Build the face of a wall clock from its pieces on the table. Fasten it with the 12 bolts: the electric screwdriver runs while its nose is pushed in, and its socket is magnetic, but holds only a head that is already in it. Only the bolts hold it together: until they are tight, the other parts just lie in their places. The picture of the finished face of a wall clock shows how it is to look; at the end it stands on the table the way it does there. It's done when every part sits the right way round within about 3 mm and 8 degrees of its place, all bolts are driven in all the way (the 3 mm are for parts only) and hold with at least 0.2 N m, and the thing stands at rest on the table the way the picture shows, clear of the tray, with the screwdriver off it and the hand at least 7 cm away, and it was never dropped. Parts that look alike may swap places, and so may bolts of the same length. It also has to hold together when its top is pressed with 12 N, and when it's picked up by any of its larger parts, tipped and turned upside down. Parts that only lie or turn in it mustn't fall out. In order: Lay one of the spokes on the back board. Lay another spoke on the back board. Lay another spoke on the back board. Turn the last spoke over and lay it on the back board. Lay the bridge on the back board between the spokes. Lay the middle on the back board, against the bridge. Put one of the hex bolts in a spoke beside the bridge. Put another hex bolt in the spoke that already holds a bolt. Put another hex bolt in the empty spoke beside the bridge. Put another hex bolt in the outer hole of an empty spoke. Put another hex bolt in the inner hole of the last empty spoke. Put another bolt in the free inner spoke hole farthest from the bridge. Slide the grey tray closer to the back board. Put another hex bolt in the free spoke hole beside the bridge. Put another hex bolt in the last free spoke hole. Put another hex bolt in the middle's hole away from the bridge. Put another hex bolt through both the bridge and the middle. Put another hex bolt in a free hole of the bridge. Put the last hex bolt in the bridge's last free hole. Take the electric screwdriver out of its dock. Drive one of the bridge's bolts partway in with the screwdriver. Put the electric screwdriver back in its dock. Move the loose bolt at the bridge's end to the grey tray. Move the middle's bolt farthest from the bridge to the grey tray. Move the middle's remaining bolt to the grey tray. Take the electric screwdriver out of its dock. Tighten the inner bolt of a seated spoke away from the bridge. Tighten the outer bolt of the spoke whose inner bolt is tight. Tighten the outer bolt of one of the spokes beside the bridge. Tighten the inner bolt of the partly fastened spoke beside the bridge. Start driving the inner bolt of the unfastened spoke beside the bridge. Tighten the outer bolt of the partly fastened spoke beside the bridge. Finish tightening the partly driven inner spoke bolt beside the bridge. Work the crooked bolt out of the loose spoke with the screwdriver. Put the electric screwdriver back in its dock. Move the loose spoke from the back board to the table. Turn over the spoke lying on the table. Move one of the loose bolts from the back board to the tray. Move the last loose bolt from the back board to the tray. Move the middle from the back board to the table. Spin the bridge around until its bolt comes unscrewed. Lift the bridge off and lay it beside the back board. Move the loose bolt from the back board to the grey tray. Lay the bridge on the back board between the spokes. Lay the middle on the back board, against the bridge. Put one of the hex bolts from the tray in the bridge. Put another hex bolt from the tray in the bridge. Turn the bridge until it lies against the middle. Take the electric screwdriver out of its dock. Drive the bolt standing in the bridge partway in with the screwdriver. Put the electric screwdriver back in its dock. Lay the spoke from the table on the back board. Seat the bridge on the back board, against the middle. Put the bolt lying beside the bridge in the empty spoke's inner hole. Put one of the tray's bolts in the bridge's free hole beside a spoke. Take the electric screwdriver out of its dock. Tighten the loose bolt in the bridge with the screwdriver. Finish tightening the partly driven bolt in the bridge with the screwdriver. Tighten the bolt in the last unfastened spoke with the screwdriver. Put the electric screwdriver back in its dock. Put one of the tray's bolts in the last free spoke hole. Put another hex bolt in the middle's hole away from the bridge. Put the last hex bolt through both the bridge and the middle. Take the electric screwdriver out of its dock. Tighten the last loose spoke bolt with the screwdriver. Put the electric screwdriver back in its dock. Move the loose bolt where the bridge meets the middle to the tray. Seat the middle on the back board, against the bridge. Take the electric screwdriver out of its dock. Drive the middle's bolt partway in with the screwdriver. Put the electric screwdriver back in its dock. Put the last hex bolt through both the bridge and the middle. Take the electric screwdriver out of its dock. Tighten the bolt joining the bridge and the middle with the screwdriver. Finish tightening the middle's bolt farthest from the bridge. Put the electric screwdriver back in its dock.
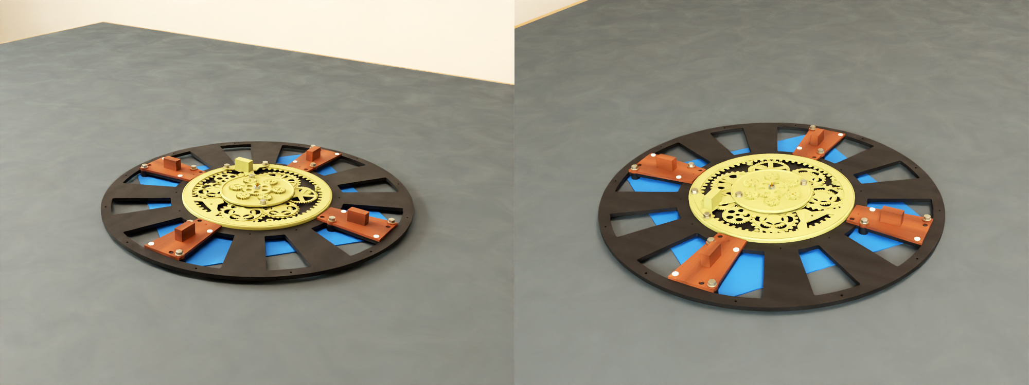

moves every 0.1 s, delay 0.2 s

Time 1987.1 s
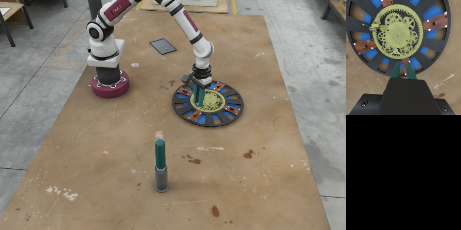C543 R530686467501600500554500416017

R509498526500538499500
R510498526500539499500
R510498526501539499500
R510499527501539499504
